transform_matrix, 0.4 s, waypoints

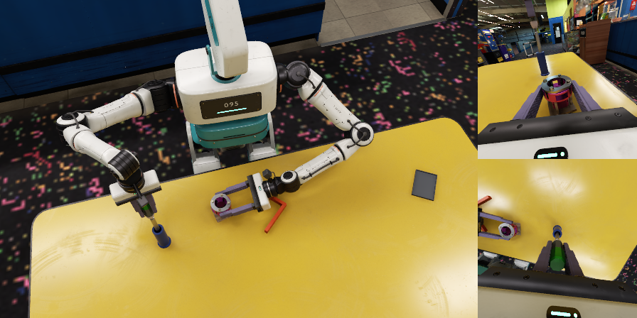R 444 -308 251, 1 0 -100, 22 -98 0, 28. L 368 -88 55, 6 -97 -22, -100 -6 0, 72. Base. Camera 1045 -69 1379, -54 5 -84, 16 99 -5
right matrix: 0.975 0.221 0.007 0.444 0.221 -0.975 0.000 -0.308 0.007 0.001 -1.000 0.251; gripper: 0.028
left matrix: 0.012 -0.998 0.061 0.368 -0.221 -0.062 -0.973 -0.088 0.975 -0.002 -0.222 0.055; gripper: 0.072
base: 0.000 0.000 0.000

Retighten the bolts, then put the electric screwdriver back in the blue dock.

right matrix: 0.975 0.221 0.004 0.446 0.221 -0.975 0.002 -0.306 0.004 -0.001 -1.000 0.197; gripper: 0.018
left matrix: 0.013 -0.998 0.062 0.368 -0.224 -0.064 -0.973 -0.087 0.975 -0.001 -0.224 0.054; gripper: 0.066
